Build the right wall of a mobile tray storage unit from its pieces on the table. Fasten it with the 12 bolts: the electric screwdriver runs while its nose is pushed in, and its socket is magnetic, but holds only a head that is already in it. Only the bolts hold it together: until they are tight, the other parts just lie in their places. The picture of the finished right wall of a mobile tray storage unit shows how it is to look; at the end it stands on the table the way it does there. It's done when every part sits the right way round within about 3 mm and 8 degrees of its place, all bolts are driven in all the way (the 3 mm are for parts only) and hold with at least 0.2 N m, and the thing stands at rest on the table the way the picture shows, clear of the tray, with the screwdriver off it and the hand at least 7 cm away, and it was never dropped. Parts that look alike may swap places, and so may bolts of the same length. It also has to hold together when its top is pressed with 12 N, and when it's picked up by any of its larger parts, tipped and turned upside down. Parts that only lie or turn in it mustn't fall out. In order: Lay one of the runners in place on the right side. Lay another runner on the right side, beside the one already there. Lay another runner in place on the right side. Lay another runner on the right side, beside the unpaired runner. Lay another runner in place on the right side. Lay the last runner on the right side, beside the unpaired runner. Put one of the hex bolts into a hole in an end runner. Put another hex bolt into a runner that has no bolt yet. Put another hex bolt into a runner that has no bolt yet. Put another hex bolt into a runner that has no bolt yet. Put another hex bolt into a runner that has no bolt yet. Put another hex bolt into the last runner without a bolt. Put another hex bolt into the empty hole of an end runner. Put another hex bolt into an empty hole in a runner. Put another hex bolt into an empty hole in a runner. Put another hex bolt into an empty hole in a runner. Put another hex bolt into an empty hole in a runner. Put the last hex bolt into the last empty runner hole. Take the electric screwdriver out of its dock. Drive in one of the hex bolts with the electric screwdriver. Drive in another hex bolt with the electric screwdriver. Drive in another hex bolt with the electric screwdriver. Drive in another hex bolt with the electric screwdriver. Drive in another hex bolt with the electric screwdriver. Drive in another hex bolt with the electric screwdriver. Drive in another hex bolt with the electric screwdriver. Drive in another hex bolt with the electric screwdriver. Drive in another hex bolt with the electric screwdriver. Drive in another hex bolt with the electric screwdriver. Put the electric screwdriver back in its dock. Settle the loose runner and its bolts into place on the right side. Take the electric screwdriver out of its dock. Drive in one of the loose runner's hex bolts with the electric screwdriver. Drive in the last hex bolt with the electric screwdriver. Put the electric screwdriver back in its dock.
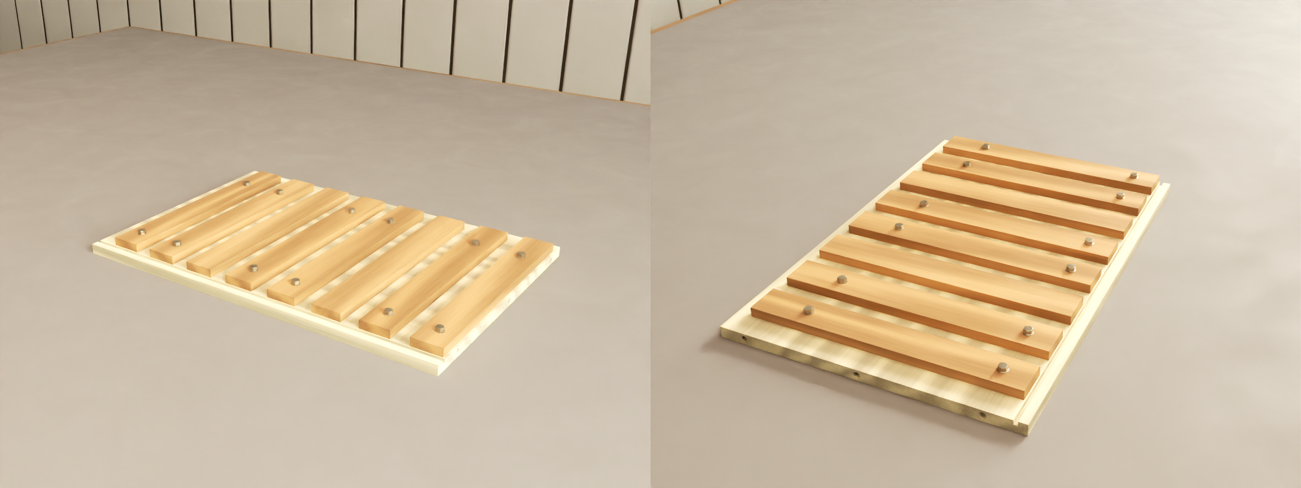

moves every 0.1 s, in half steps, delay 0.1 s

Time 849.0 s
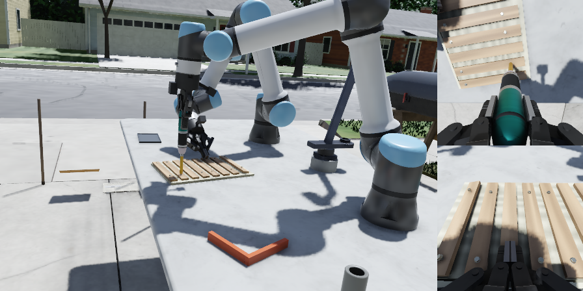C515 R494602587538552424411500455000 L474564541496600499529500404029

L500514500
hold
L502512501
hold
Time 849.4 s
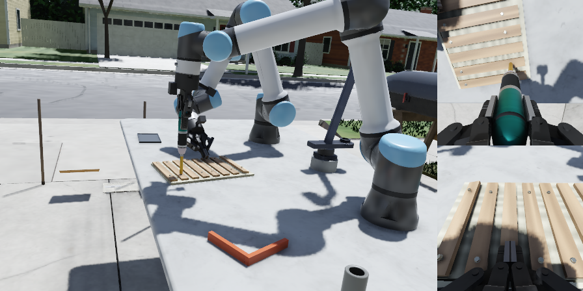C515 R494602587538552424411500455000 L474564541496600499529500404029

L502512501
hold
hold
L502514501
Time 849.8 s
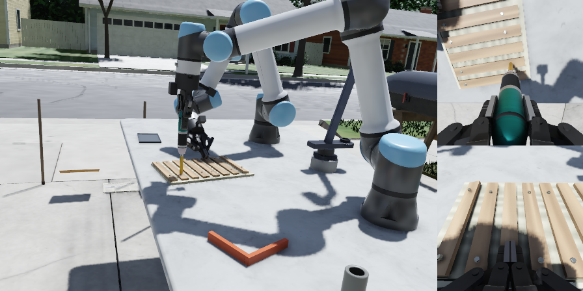C515 R494602587538552424411500455000 L474564541496600499529500404029

hold
hold
L500512500
hold
